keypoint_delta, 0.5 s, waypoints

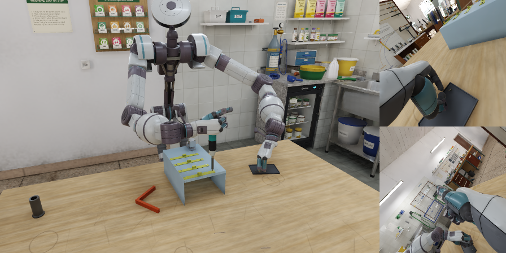R 145 383 1063, 61 0 79, 79 -2 -61, 0, tips 84 118 98, 32 48 80, 7 49 83. L 377 735 1199, -6 100 -5, 43 7 90, 0, tips 24 -45 133, 27 -72 135, 9 -54 93. Base. Camera 752, 0 37 93, 100 1 0

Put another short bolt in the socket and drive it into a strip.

R497500501500503501500503501t500500500i500502494m500503493 L500500500t500500500i500500500m500500500 B500500500
